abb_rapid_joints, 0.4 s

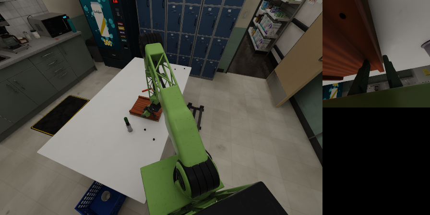R joints 1 65 130 138 49 -16, 725 118 39, 38 51 -77, -80 60 0, 34. Torso joints 807. Base. Head -19 50. Camera 13 169 964, 61 -21 -77, -33 -94 0
MoveAbsJ [0.5,64.5,130.0,137.6,49.3,-15.5], vmax, fine, tool0;
g_MoveTo 34.1;
Set_torso [807.4];
Set_base [0.0,0.0,0.0];
Set_head [-19.2,49.9];

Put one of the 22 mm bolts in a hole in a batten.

MoveAbsJ [0.5,64.0,130.2,137.4,49.1,-15.2], vmax, fine, tool0;
g_MoveTo 33.6;
Set_head [-19.1,50.0];
